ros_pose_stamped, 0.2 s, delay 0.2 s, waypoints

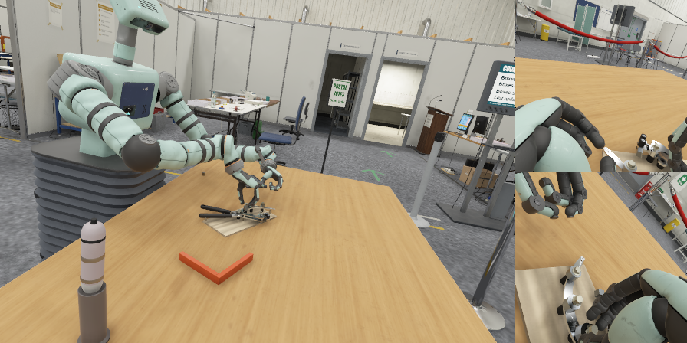R 565 -58 50, -1 0 -100, 100 -4 -1, 13, tips 13 26 104, 20 52 105, 5 52 105. L 615 40 73, -22 -84 -50, -97 25 0, 4, tips 14 -27 91, 15 -52 92, 5 -36 62. Base. Camera 739 -944 449, -16 94 -30, 97 21 14
right_pose: {position: {x: 0.5646, y: -0.0583, z: 0.0499}, orientation: {x: -0.721, y: -0.693, z: 0.004, w: 0.000}}
right_gripper: {position: 0.0130}
right_thumb: {thumb_x: 0.0128, thumb_y: 0.0265, thumb_z: 0.1045}
right_index: {index_x: 0.0200, index_y: 0.0521, index_z: 0.1052}
right_middle: {middle_x: 0.0052, middle_y: 0.0521, middle_z: 0.1051}
left_pose: {position: {x: 0.6150, y: 0.0405, z: 0.0734}, orientation: {x: 0.529, y: -0.686, z: 0.306, w: 0.396}}
left_gripper: {position: 0.0044}
left_thumb: {thumb_x: 0.0143, thumb_y: -0.0271, thumb_z: 0.0908}
left_index: {index_x: 0.0149, index_y: -0.0521, index_z: 0.0917}
left_middle: {middle_x: 0.0052, middle_y: -0.0361, middle_z: 0.0619}
base: {forward: 0.0000, left: 0.0000, turn_left: 0.000}

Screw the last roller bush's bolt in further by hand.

right_pose: {position: {x: 0.5646, y: -0.0599, z: 0.0503}, orientation: {x: -0.405, y: -0.914, z: 0.004, w: 0.002}}
right_gripper: {position: 0.0134}
right_thumb: {thumb_x: 0.0129, thumb_y: 0.0260, thumb_z: 0.1046}
right_index: {index_x: 0.0200, index_y: 0.0514, index_z: 0.1047}
right_middle: {middle_x: 0.0052, middle_y: 0.0521, middle_z: 0.1058}
left_pose: {position: {x: 0.6143, y: 0.0406, z: 0.0732}, orientation: {x: 0.527, y: -0.690, z: 0.302, w: 0.393}}
left_gripper: {position: 0.0045}
left_thumb: {thumb_x: 0.0144, thumb_y: -0.0270, thumb_z: 0.0908}
left_index: {index_x: 0.0149, index_y: -0.0522, index_z: 0.0917}
left_middle: {middle_x: 0.0052, middle_y: -0.0363, middle_z: 0.0617}
base: {forward: 0.0002, left: 0.0007, turn_left: 0.000}
